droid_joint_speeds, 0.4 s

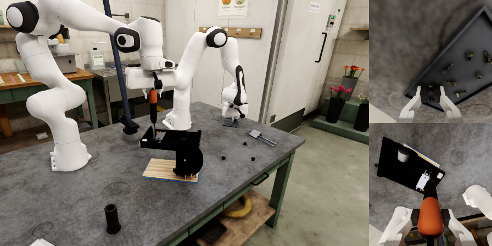R joints 25 -22 13 132 5 69 -125, 401 -82 389, 0 0 -100, -34 -94 0, 34. L joints -45 23 -11 150 33 8 71, 246 723 16, 0 0 -100, -37 -93 0, 10. Camera 1133 -550 649, -69 60 -41, 65 76 2

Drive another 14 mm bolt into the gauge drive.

[0.00, 0.00, 0.00, 0.02, 0.00, -0.03, 0.00, 1.00, 0.00, 0.00, 0.00, 0.00, 0.00, 0.00, 0.00, 0.88]
